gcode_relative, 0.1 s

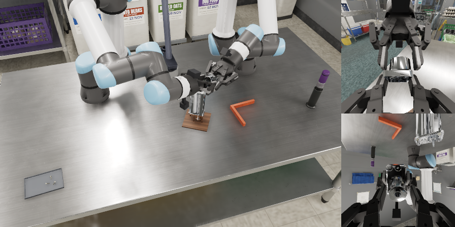R 490 10 333, -46 80 -38, -86 -51 -1, 48. L 476 43 305, 47 -80 -38, -86 -50 -1, 39. Camera 1279 -348 1043, -67 19 -72, 27 96 -1

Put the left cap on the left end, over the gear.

T1 G91 G1 X0.0 Y0.0 Z0.0 A0.0 B0.0 C0.0 S8.1
T2 G91 G1 X0.0 Y0.0 Z0.0 A0.0 B0.0 C0.0 S29.3
